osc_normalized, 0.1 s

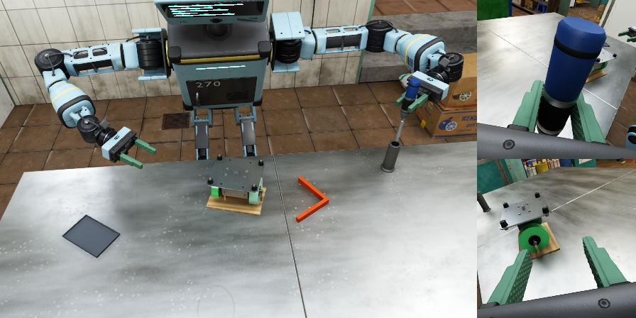R 485 -251 159, 49 84 -22, 87 -50 0, 60. L 455 547 271, 51 -82 -26, -85 -53 0, 31. Base. Camera 1383 -7 948, -74 3 -67, 7 100 -3

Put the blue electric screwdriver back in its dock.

[0.000, 0.000, 0.000, 0.000, 0.000, 0.000, -0.09, 0.000, 0.000, -0.044, 0.000, 0.000, 0.000, 0.99, 0.000, 0.000, 0.000]
